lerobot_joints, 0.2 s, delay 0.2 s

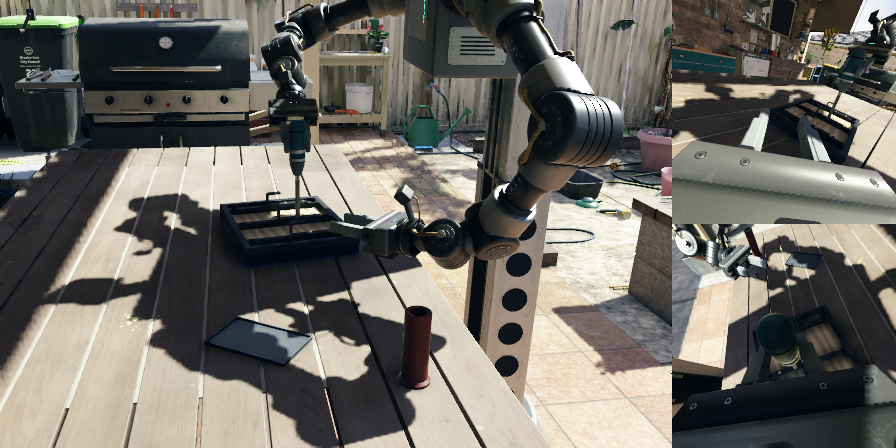R joints 68 28 -96 113 -33 -6 -116, 394 36 212, -9 77 -63, 99 11 0, 36. L joints -22 60 -55 103 45 31 -140, 311 322 132, 81 -58 -2, -58 -81 0, 40. Torso joints 838. Base. Camera 407 1458 543, -7 -94 -34, -100 7 2
{"right_j1.pos": 67.7, "right_j2.pos": 28.2, "right_j3.pos": -95.5, "right_j4.pos": 113.3, "right_j5.pos": -33.1, "right_j6.pos": -6.4, "right_j7.pos": -116.1, "right_grip.pos": 33, "left_j1.pos": -21.6, "left_j2.pos": 60.2, "left_j3.pos": -55.4, "left_j4.pos": 103.2, "left_j5.pos": 45.0, "left_j6.pos": 31.3, "left_j7.pos": -140.2, "left_grip.pos": 37, "t1.pos": 837.9, "forward.pos": 0.0, "left.pos": 0.0, "turn_left.pos": 0.0}

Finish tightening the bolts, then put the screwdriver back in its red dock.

{"right_j1.pos": 67.9, "right_j2.pos": 28.4, "right_j3.pos": -95.2, "right_j4.pos": 114.3, "right_j5.pos": -33.3, "right_j6.pos": -7.7, "right_j7.pos": -115.0, "right_grip.pos": 24, "left_j1.pos": -21.6, "left_j2.pos": 60.2, "left_j3.pos": -55.4, "left_j4.pos": 103.3, "left_j5.pos": 45.0, "left_j6.pos": 31.3, "left_j7.pos": -140.3, "left_grip.pos": 37, "t1.pos": 837.7, "forward.pos": 0.0, "left.pos": 0.1, "turn_left.pos": 0.0}
